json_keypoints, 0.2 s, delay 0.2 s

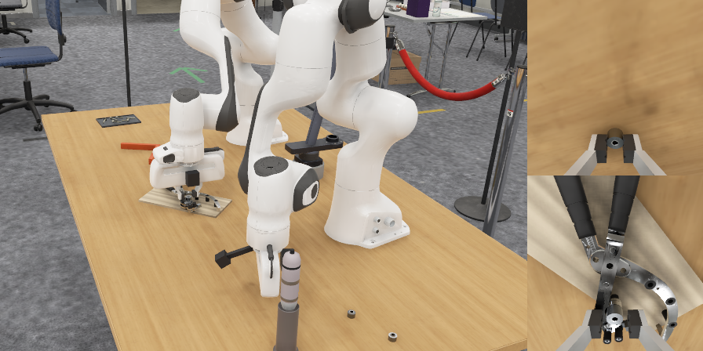R 417 89 804, -1 0 -100, -100 0 1, 25. L 384 531 781, 0 0 -100, -34 -94 0, 15. Camera 856 1509 1522, -39 -83 -41, -91 41 4
{"right": {"points": [417.4, 88.8, 924.0, 439.3, 88.9, 803.9, 394.2, 88.9, 804.2]}, "left": {"points": [383.7, 530.4, 901.1, 377.6, 514.2, 781.1, 389.6, 547.2, 781.2]}}

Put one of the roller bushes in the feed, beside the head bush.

{"right": {"points": [422.8, 58.8, 963.7, 445.0, 58.2, 843.6, 399.9, 60.1, 843.7]}, "left": {"points": [397.5, 502.3, 938.8, 394.1, 493.3, 818.7, 401.7, 511.9, 818.8]}}
